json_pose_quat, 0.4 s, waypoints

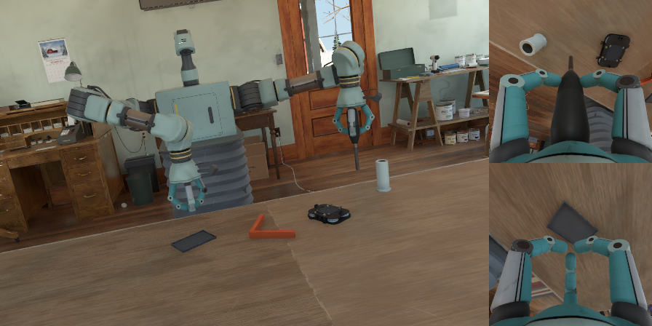R 479 -62 860, 0 -1 -100, 61 -79 1, 12, tips 0 -14 133, 12 7 133, -12 7 133. L 412 473 979, -2 -1 -100, 91 -41 -2, 30, tips 0 24 132, 21 -11 132, -18 -11 132. Base. Camera 1581 8 1247, -97 9 -24, 13 98 -15
{"right": {"position": [0.479, -0.062, 0.860], "rotation": [0.004, 0.946, 0.324, 0.000], "gripper": 0.012, "thumb": [0.000, -0.014, 0.133], "index": [0.012, 0.007, 0.133], "middle": [-0.012, 0.007, 0.133]}, "left": {"position": [0.412, 0.473, 0.979], "rotation": [0.003, -0.841, -0.542, 0.010], "gripper": 0.030, "thumb": [0.000, 0.024, 0.132], "index": [0.021, -0.011, 0.132], "middle": [-0.018, -0.011, 0.132]}, "base": [0.000, 0.000, 0.000]}

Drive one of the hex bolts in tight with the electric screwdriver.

{"right": {"position": [0.479, -0.062, 0.861], "index": [0.011, 0.007, 0.132]}, "left": {"position": [0.452, 0.367, 0.944], "rotation": [0.000, -0.841, -0.542, 0.006], "gripper": 0.015, "thumb": [0.000, 0.016, 0.128], "index": [0.009, -0.003, 0.124], "middle": [-0.008, -0.004, 0.125]}}
